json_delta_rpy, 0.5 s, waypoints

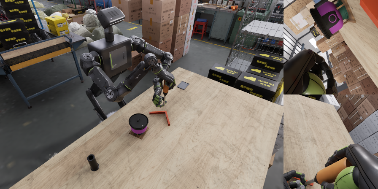R 536 6 294, -1 0 -100, 74 67 0, 28, tips 15 24 124, 24 67 125, 7 67 125, -10 43 56, -21 41 51. L 540 3 138, 97 -17 -14, 17 98 -2, 0, tips 18 -39 106, 19 -52 108, 7 -45 64, -10 -42 58, -21 -41 52. Base. Camera 950 -672 884, -52 57 -64, 74 67 -1

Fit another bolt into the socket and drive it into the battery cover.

{"right": {"position": {"x": 0.2, "y": -0.3, "z": 2.5}, "grip": 0.14, "thumb": {"thumb_x": 2.6, "thumb_y": 20.9, "thumb_z": -6.0}, "index": {"index_x": -1.8, "index_y": -11.2, "index_z": -3.5}, "middle": {"middle_x": -0.3, "middle_y": -9.3, "middle_z": -3.2}, "ring": {"ring_x": -0.1, "ring_y": 0.2, "ring_z": -0.2}, "little": {"little_x": 0.5, "little_y": -0.8, "little_z": 0.6}}, "left": {"position": {"x": -0.1, "y": -0.9, "z": -0.2}, "thumb": {"thumb_x": 0.0, "thumb_y": -3.7, "thumb_z": -1.8}, "index": {"index_x": 1.0, "index_y": 5.0, "index_z": -2.9}, "middle": {"middle_x": 0.0, "middle_y": 0.4, "middle_z": 0.0}, "ring": {"ring_x": -0.1, "ring_y": -0.2, "ring_z": -0.2}, "little": {"little_x": 0.3, "little_y": 0.0, "little_z": -0.1}}, "base": {"forward": 0.0, "left": 0.1, "turn_left": 0.0}}
